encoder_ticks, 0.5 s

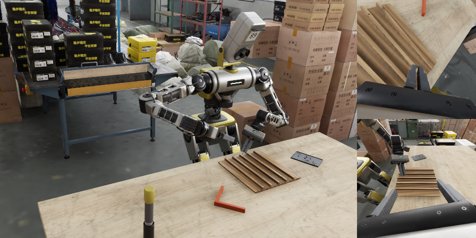R joints 36 79 -36 97 143 -78 85, 390 -282 242, 2 89 -46, 98 8 20, 100. L joints 24 23 -57 126 39 -75 19, 304 -56 79, 16 -63 -76, -81 -52 26, 6. Torso joints 386. Base. Camera 1439 -1162 897, -78 48 -39, 50 86 5
2454,2952,1635,3150,3680,1164,3011,100,2317,2314,1400,3485,2492,1200,2267,6,386,0,0,2048

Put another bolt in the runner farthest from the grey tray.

2454,2953,1635,3150,3681,1164,3010,100,2386,2233,1244,3403,2434,1261,2048,0,386,0,0,2048
